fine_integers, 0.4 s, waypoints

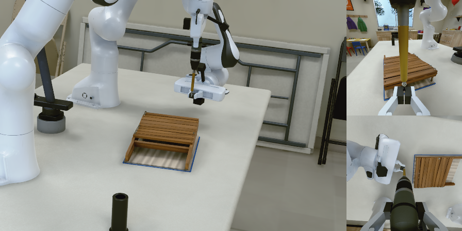R 460 215 336, 0 0 -100, 11 -99 0, 37. L 462 228 132, -20 -98 -7, -98 21 0, 2. Camera 830 -1692 751, -21 92 -34, 97 25 8
46045,21546,33583,-31328,-1786,-29,3658,46154,22794,13151,11027,-13552,10243,158

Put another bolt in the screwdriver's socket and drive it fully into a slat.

46048,21540,33729,-31396,-1688,-212,127,46167,22695,13491,11041,-13559,10260,529
